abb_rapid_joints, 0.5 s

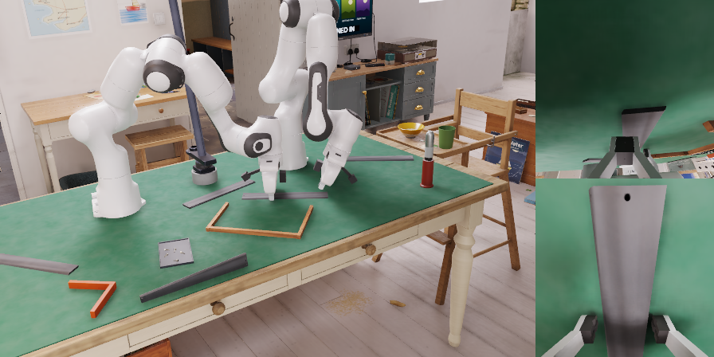R joints 28 41 34 121 -49 32 44, 296 133 15, 3 -2 -100, -82 57 -4, 57. L joints -15 15 22 157 49 25 12, 381 292 32, -17 -39 -90, 81 -57 9, 0. Camera 1823 -744 797, -81 45 -38, 51 86 -5
T_ROB_R: MoveAbsJ [27.6,41.4,33.7,121.4,-49.2,32.2,43.5], vmax, fine, tool0;
T_ROB_R: g_MoveTo 57.1;
T_ROB_L: MoveAbsJ [-15.0,15.0,21.7,157.2,48.9,25.0,12.4], vmax, fine, tool0;
T_ROB_L: g_MoveTo 0.0;

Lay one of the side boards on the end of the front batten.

T_ROB_R: MoveAbsJ [27.9,41.8,33.3,121.3,-49.7,31.8,43.8], vmax, fine, tool0;
T_ROB_L: MoveAbsJ [-15.0,17.3,21.6,156.1,49.4,23.7,11.7], vmax, fine, tool0;
T_ROB_L: g_MoveTo 3.6;
